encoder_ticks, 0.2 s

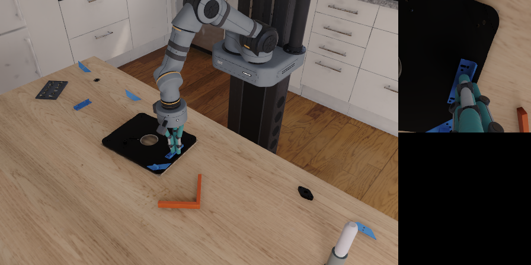R joints -57 70 48 108 -5 30 90, 495 58 795, -2 3 -100, -92 39 3, 7. Torso joints 745. Base. Camera 1123 756 1651, -56 -52 -64, -68 74 0
1402,2840,2594,3274,1995,2387,3075,7,745,0,0,2048

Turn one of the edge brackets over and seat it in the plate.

1400,2846,2596,3280,2007,2381,3063,5,744,0,0,2048
